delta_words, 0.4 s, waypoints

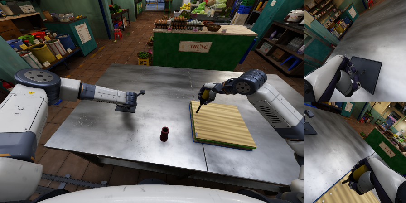R 284 411 384, -7 100 -1, -25 -1 97, 27, tips 15 24 124, 23 65 125, 5 66 125, -10 43 56, -22 42 51. L -186 575 459, -5 100 5, 69 7 -72, 3, tips 18 -34 107, 18 -60 108, 7 -43 74, -10 -40 66, -21 -39 60. Base. Head 0 48. Camera 600, 0 74 67, 100 0 0

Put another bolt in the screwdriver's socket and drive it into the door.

R up 1 close 15t501529490i498488496m500486494r500500500l501499501 L right 0 open 1t500500500i500501500m500500500r500500500l500500500 B500500500
